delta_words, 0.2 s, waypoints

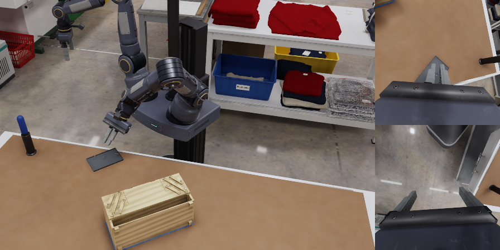R -593 874 1709, 0 100 0, 7 0 -100, 110. L -334 1047 1213, -49 78 -39, -86 -34 39, 10. Base. Camera 1186, 1 62 79, 100 -2 0

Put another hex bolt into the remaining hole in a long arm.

R right 0 tipaway 0 L left 8 down 38 away 33 tipnear 10 cw 9 tipright 5 B500500500
